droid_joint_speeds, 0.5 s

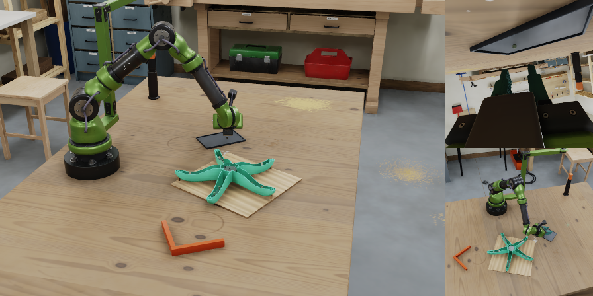R joints -21 45 -6 103 54 81 12, 361 301 57, -23 83 -50, -96 -27 0, 31. Camera 788 -1380 809, -23 87 -44, 97 25 -1

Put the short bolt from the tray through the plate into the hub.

[0.01, 0.09, 0.02, -0.02, 0.04, -0.03, -0.06, 0.89]
